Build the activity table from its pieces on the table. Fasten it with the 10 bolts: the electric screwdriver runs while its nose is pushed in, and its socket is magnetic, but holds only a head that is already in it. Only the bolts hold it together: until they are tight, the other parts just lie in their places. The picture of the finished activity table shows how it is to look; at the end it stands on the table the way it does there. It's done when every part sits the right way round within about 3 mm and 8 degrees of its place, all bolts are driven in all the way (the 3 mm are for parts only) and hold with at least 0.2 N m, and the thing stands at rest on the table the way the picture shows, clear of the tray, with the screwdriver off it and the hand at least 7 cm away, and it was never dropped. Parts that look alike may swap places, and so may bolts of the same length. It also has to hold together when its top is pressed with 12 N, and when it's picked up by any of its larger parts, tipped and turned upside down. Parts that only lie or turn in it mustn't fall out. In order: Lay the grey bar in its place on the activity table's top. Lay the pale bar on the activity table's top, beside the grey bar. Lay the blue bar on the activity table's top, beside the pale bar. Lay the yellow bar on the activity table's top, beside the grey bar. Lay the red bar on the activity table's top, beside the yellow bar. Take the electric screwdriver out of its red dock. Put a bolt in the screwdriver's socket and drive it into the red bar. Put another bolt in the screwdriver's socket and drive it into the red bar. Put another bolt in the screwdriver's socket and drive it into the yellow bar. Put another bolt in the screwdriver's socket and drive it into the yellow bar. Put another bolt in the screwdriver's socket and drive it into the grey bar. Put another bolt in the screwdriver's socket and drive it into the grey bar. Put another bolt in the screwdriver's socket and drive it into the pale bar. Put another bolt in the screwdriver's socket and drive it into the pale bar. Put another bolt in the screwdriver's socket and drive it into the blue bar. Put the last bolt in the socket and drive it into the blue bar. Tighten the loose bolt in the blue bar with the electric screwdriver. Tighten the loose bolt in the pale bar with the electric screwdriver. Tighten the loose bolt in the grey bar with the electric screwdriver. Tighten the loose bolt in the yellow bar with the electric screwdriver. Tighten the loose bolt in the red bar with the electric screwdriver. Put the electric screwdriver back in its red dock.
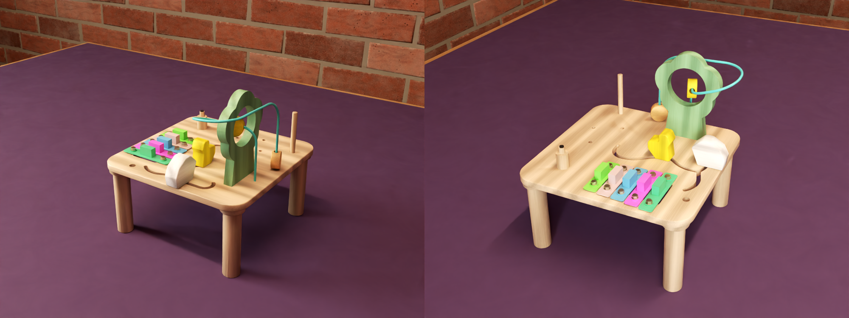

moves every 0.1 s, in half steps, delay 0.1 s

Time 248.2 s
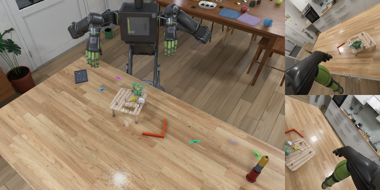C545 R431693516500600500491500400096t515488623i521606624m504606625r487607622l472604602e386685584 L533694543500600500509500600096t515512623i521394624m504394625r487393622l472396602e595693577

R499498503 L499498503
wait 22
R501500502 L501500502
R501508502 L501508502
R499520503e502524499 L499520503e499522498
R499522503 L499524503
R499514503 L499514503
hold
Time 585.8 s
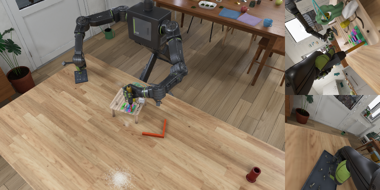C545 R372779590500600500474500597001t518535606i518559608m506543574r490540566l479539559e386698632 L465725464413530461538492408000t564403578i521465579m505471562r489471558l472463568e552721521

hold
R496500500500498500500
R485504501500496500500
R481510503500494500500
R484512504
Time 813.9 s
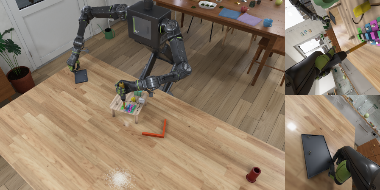C545 R361779596500600500448500415001t517536607i518559608m506543574r490540566l479539559e385703687 L457722467425529440560492421000t565404579i521469573m505472561r489473556l473465565e558723524

L498498501
hold
L502496499
L504498500501500502500
L504498503
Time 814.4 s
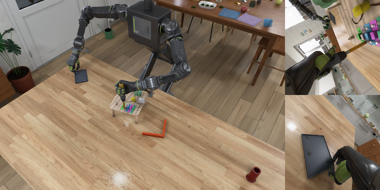C545 R361779596500600500448500415001t517536607i518559608m506543574r490540566l479539559e385703687 L456723467425529440560492421000t565404579i521469573m505472561r489473556l473465565e558723524

L501498506
L499498503
L499498498
L504498500
hold
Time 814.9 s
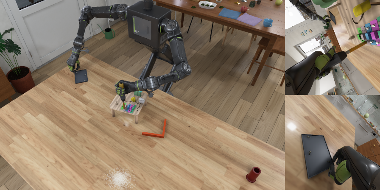C545 R361779596500600500448500415001t517536607i518559608m506543574r490540566l479539559e385703687 L456723467425529440560493421000t565404579i521469573m505472561r489473556l473465565e558724524

hold
L500500500
hold
hold
hold
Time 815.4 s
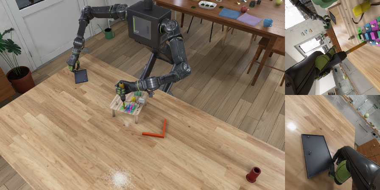C545 R361779596500600500448500415001t517536607i518559608m506543574r490540566l479539559e385703687 L456723467425529440560493421000t565404579i521469573m505472561r489473556l473465565e558724524

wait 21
L505498502
L509498504
L504496503
L498496501500500500500
L500494500
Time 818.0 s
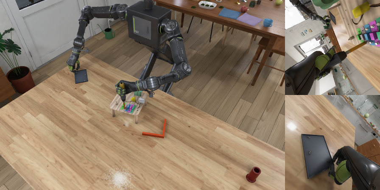C545 R361779596500600500448500415001t517536607i518559608m506543574r490540566l479539559e385703687 L457723467425529440560493421000t565404579i521469573m505472561r489473556l473465565e558724524

L506494499
L505494502
L502496504
L501496502
L499496498
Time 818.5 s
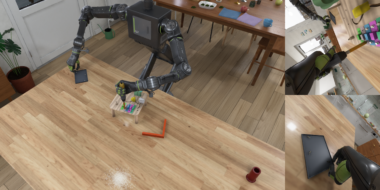C545 R361779596500600500448500415001t517536607i518559608m506543574r490540566l479539559e385703687 L457723467425529440560493421000t565404579i521469573m505472561r489473556l473465565e558724524

L501498497
L503498501
L504498503
hold
hold
hold
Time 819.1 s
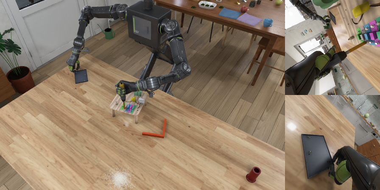C545 R361779596500600500448500415001t517536607i518559608m506543574r490540566l479539559e385703687 L457723467425529440560493421000t565404579i521469573m505472561r489473556l473465565e558724524

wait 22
L503500501
L504502503
L502504504
L501508502
L500510500
L501510502
hold
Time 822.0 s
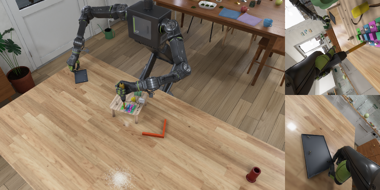C545 R361779596500600500448500415001t517536607i518559608m506543574r490540566l479539559e385703687 L457723467425529440561493421000t565404579i521469573m505472561r488473555l473465565e558724524

L503508501
L502506499
L500502500
L501502502
hold
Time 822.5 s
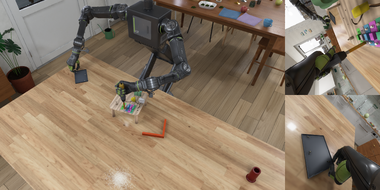C545 R361779596500600500448500415001t517536607i518559608m506543574r490540566l479539559e385703687 L456723467425530440560493421000t565404579i521469573m505472561r488473555l473465565e558724524

L503504501
hold
hold
hold
hold
hold
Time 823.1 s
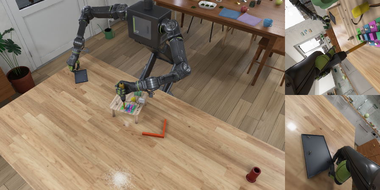C545 R361779596500600500448500415001t517536607i518559608m506543574r490540566l479539559e385703687 L456723467425530440560493421000t565404579i521469573m505472561r488473555l473465565e558724524

hold
hold
hold
hold
hold
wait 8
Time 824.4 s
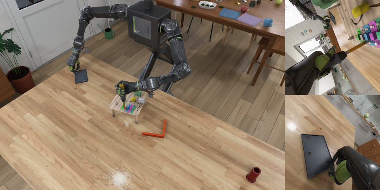C545 R361779596500600500448500415001t517536607i518559608m506543574r490540566l479539559e385703687 L456723467425530440560493421000t565404579i521469573m505472561r488473555l473465565e558724524

hold
R506500495500504500500
R512502487500508500500
R512504485500508500500
R509506487
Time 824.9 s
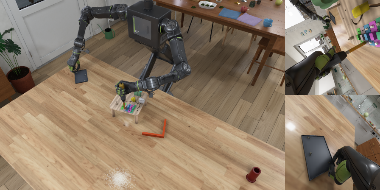C545 R362780595500600500446500416001t517536607i518559608m506543574r490540566l479539559e385704686 L456723467425530440560493421000t565404579i521469573m505472561r488473555l473465565e558724524

R507510492500502500500
R502512499
R501510502
R501506502
hold
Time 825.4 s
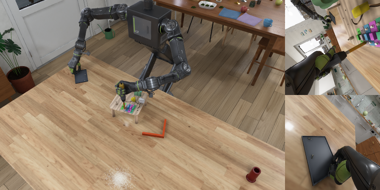C545 R363782593500600500444500417000t517536607i519559608m506543574r490540566l479539559e384705684 L456723467425530440560493421000t565404579i521469573m505472561r488473555l473465565e558724524

hold
Rt500504500i500496500
Ri500495500
hold
Rt500503500i501495500
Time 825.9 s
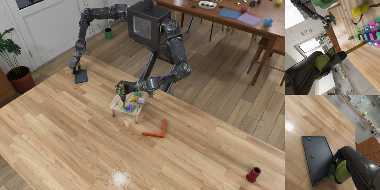C545 R363782592500600499444499417000t517538607i518557608m506543574r490540566l479539559e384705683 L457723467425530440560493421000t565404579i521469573m505472561r488473555l473465565e558724524

Rt500503500i501495500
Rt500501500i500498500
Rt500502498i500497498m500500499r500500499
R504506503t501504497i501496497m500500497r500500497l501500497
hold
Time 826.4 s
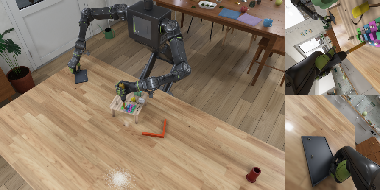C545 R363782592500600499444499417000t517541607i519554608m506543574r490540566l479539559e384705683 L457723467425530440560493421000t565404579i521469573m505472561r488473555l473465565e558724524

Rm500500497r500500497
Rt500503498m500500497r500500497l500500498
R504498503i500497499m500500497l500500498
R505488504t500502499m500500497r500501498
R504480503l500501499
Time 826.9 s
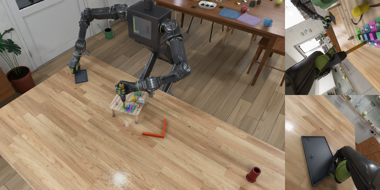C545 R363782593500600499444499417000t518541606i519554608m506543569r491540561l479539555e384705684 L457723467425530440560493421000t565404579i521469573m505472561r488473555l473465565e558724524

R504474503i500498499
R504482503r499501500
R501492502m500500501
Rt500501499l500500501
R502498499r500500501
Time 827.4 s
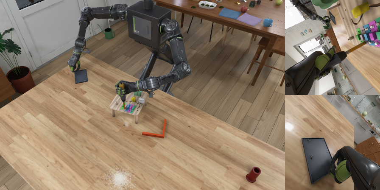C545 R364778593500600500444500417000t517541606i519553608m506543567r490541560l479540554e384704685 L457723467425530440560493421000t565404579i521469573m505472561r488473555l473465565e558724524

Rm500500501
hold
hold
hold
hold
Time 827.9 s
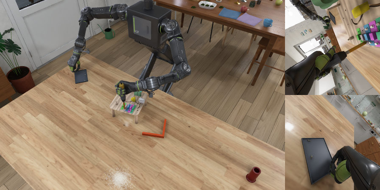C545 R364778593500600500444500417000t517540606i519553608m506543568r490541561l478540555e384704685 L456723467425530440560493421000t565404579i521469573m505472561r488473555l473465565e558724524

hold
hold
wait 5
Rm500500501
hold
Rl500500501
